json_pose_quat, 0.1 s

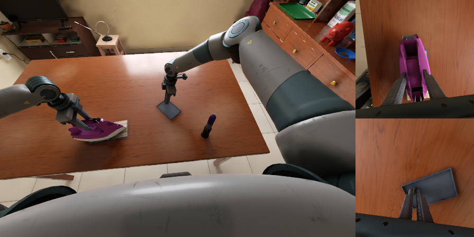R 655 19 29, -4 21 -98, -99 -14 1, 10. L 475 430 120, 0 1 -100, 99 12 0, 48. Base. Camera 123 -5 709, 50 -5 -86, -9 -100 0
{"right": {"position": [0.655, 0.019, 0.029], "rotation": [0.065, -0.750, 0.653, 0.083], "gripper": 0.010}, "left": {"position": [0.475, 0.430, 0.120], "rotation": [0.004, -0.661, -0.750, -0.002], "gripper": 0.048}, "base": [0.000, 0.000, 0.000]}

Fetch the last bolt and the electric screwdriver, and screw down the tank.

{"right": {"position": [0.656, 0.025, 0.027], "rotation": [-0.002, -0.754, 0.657, 0.004]}, "left": {"position": [0.474, 0.430, 0.119], "rotation": [0.004, -0.662, -0.750, -0.001]}}
